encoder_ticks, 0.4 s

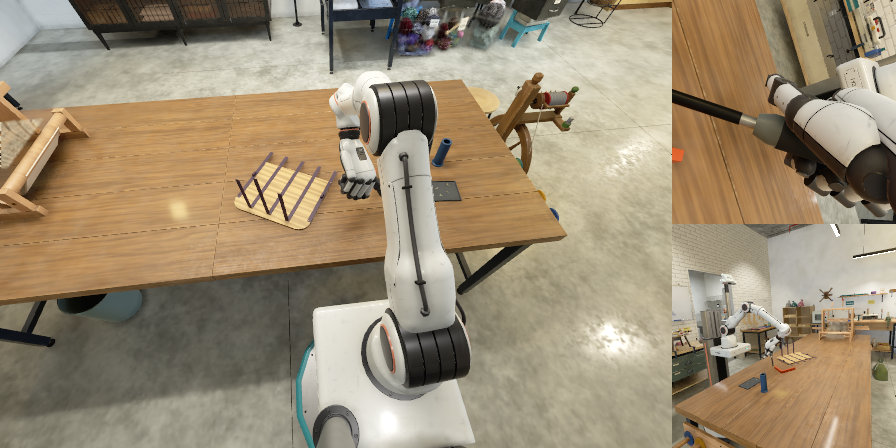R joints -3 47 77 -39 119 104, 555 42 82, -18 36 -92, -86 -51 -2, 0, tips 92 136 112, 31 64 110, 7 60 96, -17 61 86, -41 64 74. Torso joints 497. Base. Camera 11 149 789, 53 -6 -85, -12 -99 0
2013,2588,2929,1599,3405,3228,0,92,136,112,31,64,110,7,60,96,-17,61,86,-41,64,74,497,0,0,2048

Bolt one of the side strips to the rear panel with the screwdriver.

2037,2612,2859,1763,3442,3266,0,92,136,112,32,64,106,7,61,93,-17,62,85,-41,64,74,497,0,0,2048
